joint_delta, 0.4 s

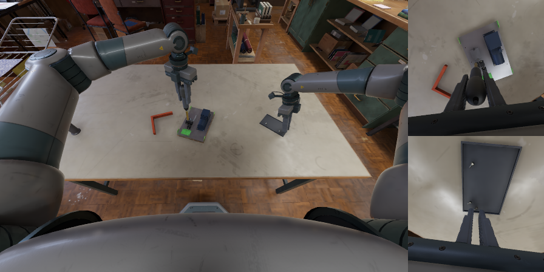R joints 94 47 -125 85 -87 80 -7, 570 -460 31, -27 -26 -93, 70 -71 0, 13. L joints 87 24 -85 91 -93 94 34, 640 88 184, 0 0 -100, -54 -84 0, 34. Torso joints 689. Base. Head -1 56. Camera 127 -2 641, 55 0 -84, -1 -100 0

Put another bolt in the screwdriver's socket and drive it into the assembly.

R496500499501497496503500 L500499500499500500500490 B500500500 E499500
